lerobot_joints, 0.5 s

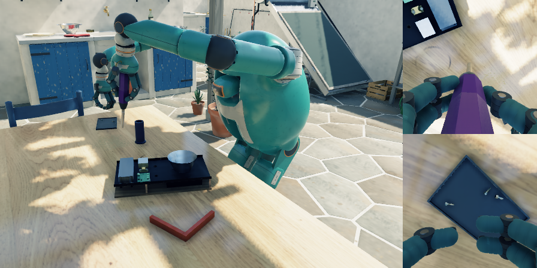R joints 81 87 -74 79 99 -71 -107, 518 -496 74, 4 1 -100, -46 89 -1, 17, tips 0 -20 128, 12 14 130, -12 14 129. L joints 117 40 -70 71 -75 87 14, 569 -5 279, 4 -25 -97, 71 -67 20, 23, tips 0 20 145, 12 -20 146, -12 -19 146. Torso joints 428. Base. Camera 892 1031 590, -48 -78 -39, -86 52 1
{"right_j1.pos": 80.6, "right_j2.pos": 87.1, "right_j3.pos": -74.0, "right_j4.pos": 79.1, "right_j5.pos": 99.0, "right_j6.pos": -71.0, "right_j7.pos": -107.2, "right_grip.pos": 14, "right_thumb_x.pos": 0.0, "right_thumb_y.pos": -20.4, "right_thumb_z.pos": 128.2, "right_index_x.pos": 11.5, "right_index_y.pos": 14.3, "right_index_z.pos": 129.6, "right_middle_x.pos": -11.5, "right_middle_y.pos": 14.0, "right_middle_z.pos": 129.4, "left_j1.pos": 117.1, "left_j2.pos": 40.2, "left_j3.pos": -69.8, "left_j4.pos": 71.4, "left_j5.pos": -75.5, "left_j6.pos": 87.0, "left_j7.pos": 14.3, "left_grip.pos": 18, "left_thumb_x.pos": 0.0, "left_thumb_y.pos": 20.3, "left_thumb_z.pos": 145.2, "left_index_x.pos": 11.5, "left_index_y.pos": -19.6, "left_index_z.pos": 145.9, "left_middle_x.pos": -11.5, "left_middle_y.pos": -19.5, "left_middle_z.pos": 145.8, "t1.pos": 428.1, "forward.pos": 0.0, "left.pos": 0.0, "turn_left.pos": 0.0}

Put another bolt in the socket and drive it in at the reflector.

{"right_j1.pos": 77.7, "right_j2.pos": 83.1, "right_j3.pos": -75.4, "right_j4.pos": 72.0, "right_j5.pos": 99.6, "right_j6.pos": -65.8, "right_j7.pos": -142.1, "right_grip.pos": 0, "right_thumb_x.pos": 0.0, "right_thumb_y.pos": -6.3, "right_thumb_z.pos": 122.6, "right_index_x.pos": 11.5, "right_index_y.pos": -0.3, "right_index_z.pos": 124.8, "right_middle_x.pos": -11.5, "right_middle_y.pos": -0.1, "right_middle_z.pos": 124.6, "left_j1.pos": 117.1, "left_j2.pos": 40.2, "left_j3.pos": -69.8, "left_j4.pos": 71.4, "left_j5.pos": -75.4, "left_j6.pos": 87.1, "left_j7.pos": 14.3, "left_grip.pos": 6, "left_thumb_x.pos": 0.0, "left_thumb_y.pos": 6.2, "left_thumb_z.pos": 140.1, "left_index_x.pos": 11.5, "left_index_y.pos": -9.4, "left_index_z.pos": 142.7, "left_middle_x.pos": -11.5, "left_middle_y.pos": -6.8, "left_middle_z.pos": 141.0, "t1.pos": 428.3, "forward.pos": -0.1, "left.pos": 0.0, "turn_left.pos": 0.0}
